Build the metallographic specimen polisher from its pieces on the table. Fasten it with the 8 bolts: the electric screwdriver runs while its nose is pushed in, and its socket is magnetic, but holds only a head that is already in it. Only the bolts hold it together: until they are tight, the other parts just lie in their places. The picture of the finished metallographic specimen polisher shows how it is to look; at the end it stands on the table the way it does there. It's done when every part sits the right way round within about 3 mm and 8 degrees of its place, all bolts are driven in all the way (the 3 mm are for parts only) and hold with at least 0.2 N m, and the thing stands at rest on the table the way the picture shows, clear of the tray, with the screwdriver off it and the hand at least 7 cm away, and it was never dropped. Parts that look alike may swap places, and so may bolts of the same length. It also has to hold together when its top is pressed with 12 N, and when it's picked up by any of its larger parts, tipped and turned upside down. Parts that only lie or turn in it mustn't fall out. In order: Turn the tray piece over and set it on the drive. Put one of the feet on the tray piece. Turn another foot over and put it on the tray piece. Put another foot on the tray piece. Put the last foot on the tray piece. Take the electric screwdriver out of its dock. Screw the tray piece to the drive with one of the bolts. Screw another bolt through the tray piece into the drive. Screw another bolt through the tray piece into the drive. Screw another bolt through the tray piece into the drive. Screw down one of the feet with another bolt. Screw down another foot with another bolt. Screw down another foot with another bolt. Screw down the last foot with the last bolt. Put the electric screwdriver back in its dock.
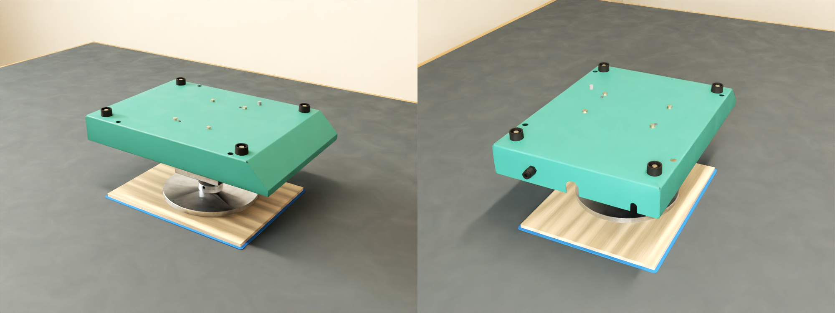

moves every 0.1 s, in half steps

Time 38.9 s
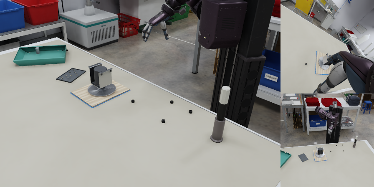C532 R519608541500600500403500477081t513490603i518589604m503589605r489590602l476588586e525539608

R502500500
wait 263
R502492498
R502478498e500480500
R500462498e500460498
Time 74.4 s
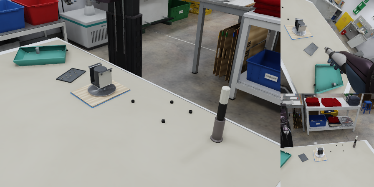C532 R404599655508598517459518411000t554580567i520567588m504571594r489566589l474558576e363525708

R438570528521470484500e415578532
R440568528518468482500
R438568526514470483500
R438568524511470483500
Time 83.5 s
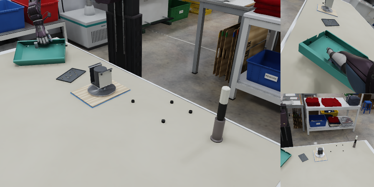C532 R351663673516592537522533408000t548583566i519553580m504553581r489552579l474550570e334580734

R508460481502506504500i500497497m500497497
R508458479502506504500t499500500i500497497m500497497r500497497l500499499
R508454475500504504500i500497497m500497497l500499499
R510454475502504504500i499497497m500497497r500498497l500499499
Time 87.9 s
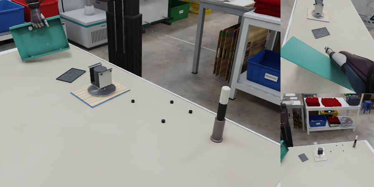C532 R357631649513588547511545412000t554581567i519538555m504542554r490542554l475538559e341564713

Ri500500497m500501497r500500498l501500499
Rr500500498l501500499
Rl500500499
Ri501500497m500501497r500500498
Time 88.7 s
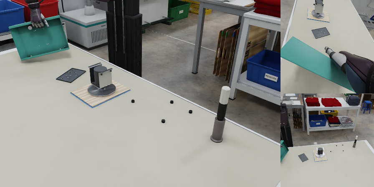C532 R358631649513588547511545412000t554581567i519538553m504541552r490541552l476538556e341564713

Rr500500498l500500499
Rm500501497r500500498l500500499
Rl500500499
Ri500500497r500500498l500500499
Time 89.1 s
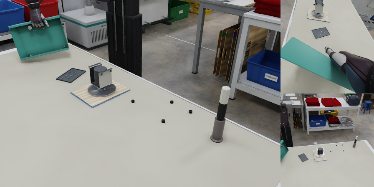C532 R358631649513588547511545412000t554581567i519538553m504541551r490541552l476538555e341564713

Rr500500498l500500499
Rm500501497l500500499
Rr500500498l500500499
Rl500500499
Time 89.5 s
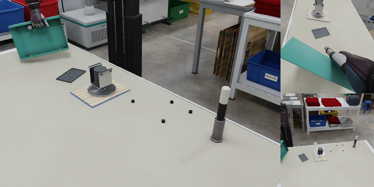C532 R358631649513588547511545412000t554581567i519538552m504540551r490540551l476538554e341564713

Rr500500498l500500499
Rm500501497l500500499
Rr500500498l500500499
Ri500501497l500500499
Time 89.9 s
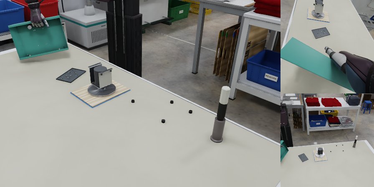C532 R358631649513588547511545412000t554581567i519537552m504540550r490540550l476538553e341564713

Rr500500498l500500499
Rl500500499
Rm501501497r500500498l500500499
Rl500500499
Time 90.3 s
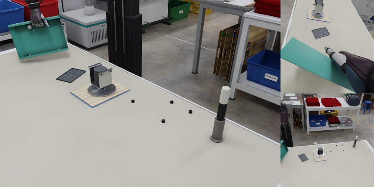C532 R358631649513588547511545412000t554581567i519538551m504540550r490539550l476539552e341564713

Rl500500499
Rm500501497r500501498l500500499
hold
Rl500500499
Rr500500497
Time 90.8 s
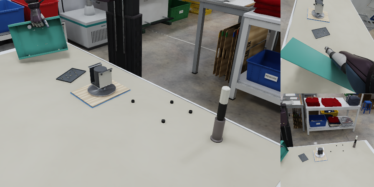C532 R358631649513588547511545412000t554581567i519538551m504540549r490539550l476539551e341564713

Rl500500499
Rm500501497
R502494500498500504500i501501497l500500499
Rm500501497
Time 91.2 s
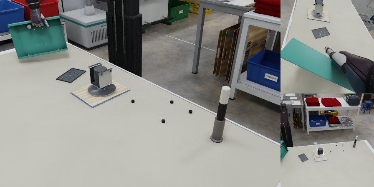C532 R357631649512588547511545412000t554581567i519538551m504540549r490539549l476539550e341564713

R506494499500502502500l500500499
R518494502502508502500
R531492505504514502500m500501497l500500499
R537490505506516501500
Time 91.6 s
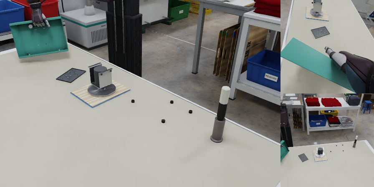C532 R360630649515587548506548412000t554581567i519538551m504539549r490539549l476539549e342563712

R539490505506518503500
R541492506506518503500l500500499
R541492506506518501500
R539490507508518501500m500501497
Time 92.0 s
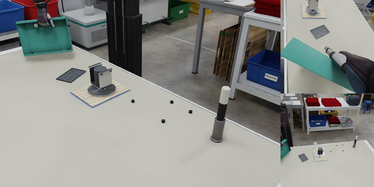C532 R369630651521584550494552415000t554581567i519538550m504539548r490539548l476539548e343560710

R539490505508518501500i500501497l500500499
R539490505506518501500m500501497r500501497
R539490505506518501500
R539490505508518499500m500501497e511486485
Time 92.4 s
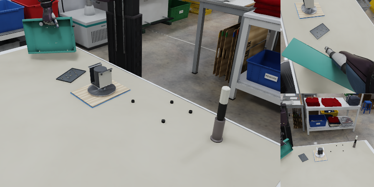C532 R377628652528581552483558420000t554581567i519538550m504539548r490539548l476539547e345558708

R539492505508518499500l500500499
R539492505506518501500i500501497m500501497
R539492505506518501500
R539490505506518499500m500501497r499501497
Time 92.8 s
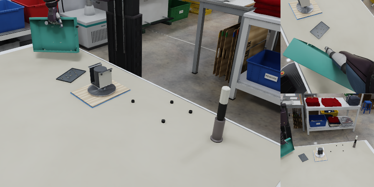C532 R385628653536577552473563427000t554581567i519538549m504539547r490539547l476539547e347556705

R541490506506518499500
R541490504508518499500e515488487
R541492504508518499500l500500499
R538492503506518499500r500501497
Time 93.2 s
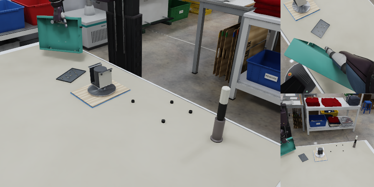C532 R393627654545573552465567435000t554581567i519538549m504539547r489538547l476539546e350555702

R538490503506518497500
R539490505506518497500
R538492503506518497500
R538492503506518497500e513490487
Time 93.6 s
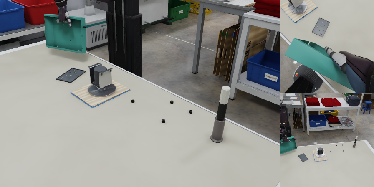C532 R401625654554569548459571443000t554581567i519538548m504539546r489538546l476539546e352554700

R541492504508518497500l500500499
R539492505508518499500
R539490505506518497500
R538490503506518497500
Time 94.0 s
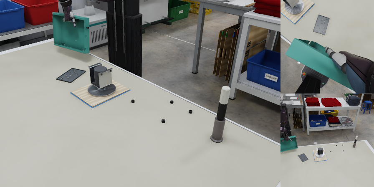C532 R410624655563564544455576453000t554581567i519538548m504539546r489538546l476539546e354553697

R536492503506518497500
R532492503504516498500
R524492502504512500500
R512494501
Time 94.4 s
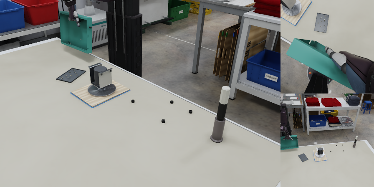C532 R416623655569561539452579461000t554581567i519538548m504539546r489538546l476539545e356552695

hold
R502496502500500502500
hold
hold
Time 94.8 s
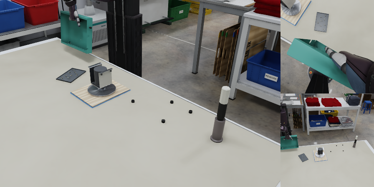C532 R417623655570560538452579462000t554581567i519538548m504539546r489538546l476539545e356552695

B501503500
B502510500
B503520500
B505529500
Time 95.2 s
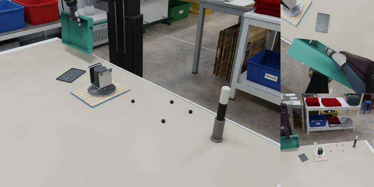C532 R419623653570560538452579462000t554581567i519538548m504539546r489538546l476539545e359552692

B507538500
B508546500
B509552500
Rr500501497 B510557500
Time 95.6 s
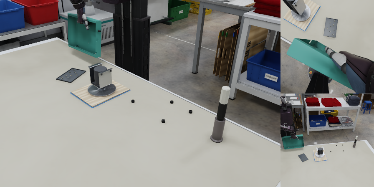C532 R434623638570560538452579462000t554581567i519538548m504539546r489538546l476539545e373553678

B511562500
B511565500
B512567500
B512568500
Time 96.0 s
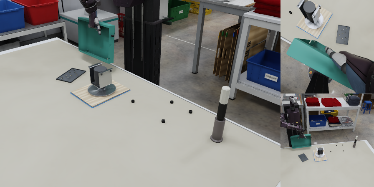C532 R451623621570560539452579462000t554581567i519538548m504538546r489538546l476539545e393552658

B512566500
B511565500
B510560500
R500496502 B510556500
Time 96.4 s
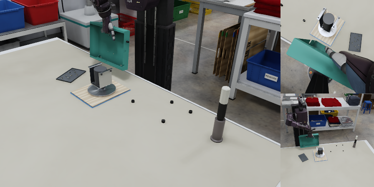C532 R472623600570560539452579462000t554581567i519538548m504538546r489538546l476539545e413552638

B509551500
B508543500
B506536500
B505527500
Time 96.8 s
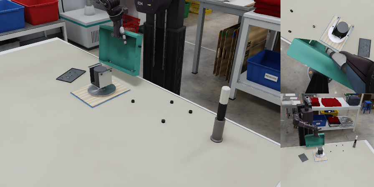C532 R488623584570561539452579462000t554581567i519538548m504538546r489538546l476539545e427552624

B503518500
B501508500
hold
hold
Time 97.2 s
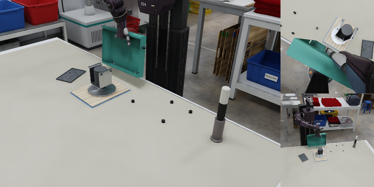C532 R492623580570560539452579462000t554581567i519538548m504538546r489538546l476539545e431552620

hold
hold
hold
hold
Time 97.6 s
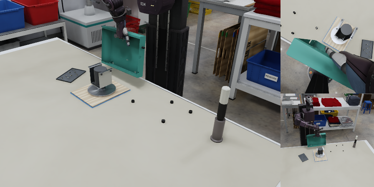C532 R492623580570560538452579462000t554581567i519538548m504538546r489538546l476539545e431553620

hold
hold
hold
hold
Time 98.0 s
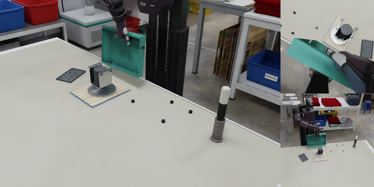C532 R492623580570560538452579462000t554581567i519538548m504538546r489538546l476539545e431553620

hold
hold
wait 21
R504492498500506502500
R505484493502512502500i500501499m500501498r500500498
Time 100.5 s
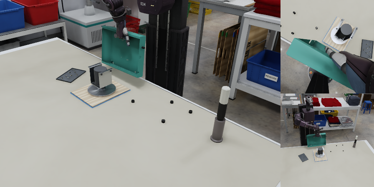C532 R492623580571560537452579463000t554581567i519538548m504538546r489538546l476539545e431552620

R509478489502516502500
R511476487502518500500
R511476485502520500500
R511474483502520500500
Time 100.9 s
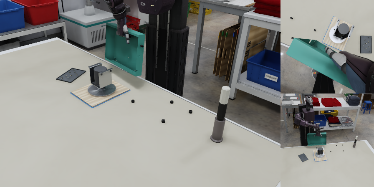C532 R493619578575559530449581470000t554581567i519537548m504538546r489538546l476539545e432550620

R508472481502520500500
R504470478502520500500i500500499
R500464474502520500500
R497460470502520500500
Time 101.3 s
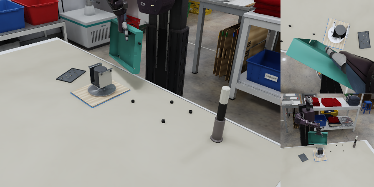C532 R494613572580557518446582480000t554581567i519537548m504538546r489538546l476539545e433548620

R495460466502520500500m500501499
R495460464502522498500
R495460462502522498500
R495460464502522498500
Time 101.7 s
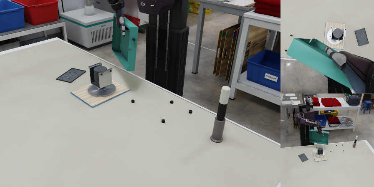C532 R493605563584555505446584489000t554581567i519537548m504538546r489538546l476539545e434545620

R493462465502524498500e512484497
R493464463500524498500
R493466463500522498500
R492468461502522498500
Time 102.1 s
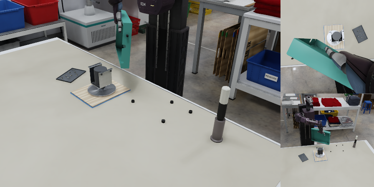C532 R491598555585552491448585498000t554581567i519537548m504538546r489538546l476539545e436543619

R490470461502524498500
R490472461502526498500e517488490
R491476463500526498500
R491480463500526498500r500500498
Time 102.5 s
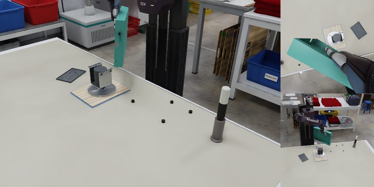C532 R488592545584549476451587508000t554581567i519537548m504538546r489538546l476539545e439541617

R489484463500526498500
R489486463500526498500
R488490461500526496500
R488494461500526496500
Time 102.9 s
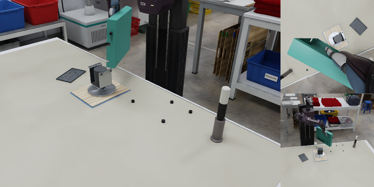C532 R485590536579546460456588516000t554581567i519537548m504538546r489538546l476539545e442542615

R486498459500528496500
R486500459500528496500e523506484
R486506459500528496500
R486508461500528496500
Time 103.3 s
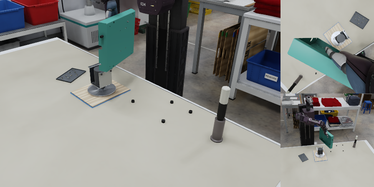C532 R482591527572543446463590522000t554581567i519537548m504538546r489538546l476539545e446544611

R484514459498530496500
R484518459498530498500
R482520461498530496500
R484518461498530496500
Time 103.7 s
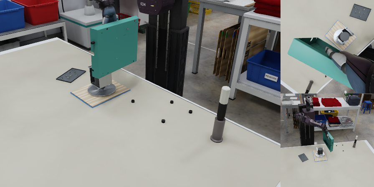C532 R478595516559539429473592528000t554581567i519537548m504538546r489538546l476539545e450549607

R487514469498526498500
R492508479500518498500e513528487
R495502490500510498500
hold
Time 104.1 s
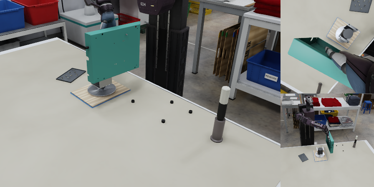C532 R475598510549537421479593530000t554581567i519537548m504538546r489538546l476539545e452554605

R500496504
R502496504504500500500
hold
hold
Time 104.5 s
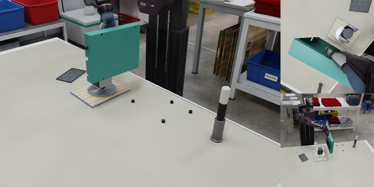C532 R475598510549537421479593531000t554581567i519537548m504538546r489538546l476539545e453554604

hold
hold
R503496506502500498500
hold
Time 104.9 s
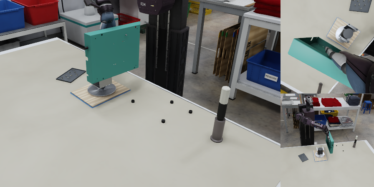C532 R475598510549537421479593530000t554581567i519537548m504538546r489538546l476539545e453554604

hold
hold
hold
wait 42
R502500504
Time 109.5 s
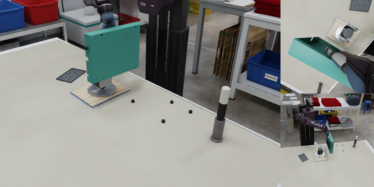C532 R475598510549537421480593530000t554581567i519537548m504538546r489538546l476539545e453554604

R500518504
R499536506
R497550506e486544499
R495554509
